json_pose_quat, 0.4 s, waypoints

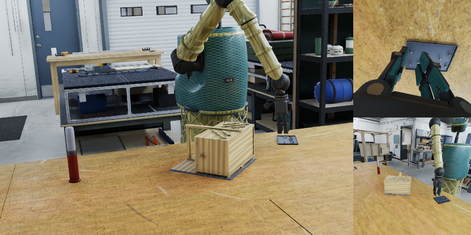R 596 120 78, -1 8 -100, -80 59 6, 27. Base. Camera 2424 -895 626, -94 25 -22, 26 96 -5
{"arm": {"position": [0.596, 0.120, 0.078], "rotation": [0.014, -0.450, 0.892, 0.038], "gripper": 0.027}, "base": [0.000, 0.000, 0.000]}

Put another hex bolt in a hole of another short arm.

{"arm": {"position": [0.581, 0.147, 0.043], "rotation": [-0.008, -0.530, 0.848, -0.005]}}
